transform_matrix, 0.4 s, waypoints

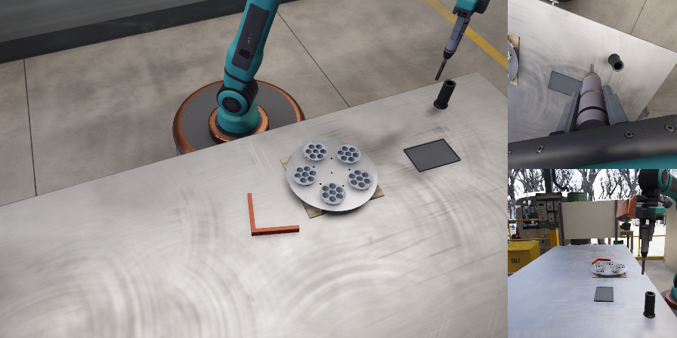R 281 658 313, 7 -2 -100, -80 59 -7, 32. Base. Camera 1384 87 1046, -63 -1 -78, -2 100 0
matrix: -0.594 -0.802 0.066 0.281 -0.804 0.594 -0.020 0.658 -0.023 -0.065 -0.998 0.313; gripper: 0.032
base: 0.000 0.000 0.000

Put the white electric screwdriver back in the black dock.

matrix: -0.595 -0.803 0.034 0.245 -0.802 0.596 0.038 0.721 -0.051 -0.004 -0.999 0.294; gripper: 0.001
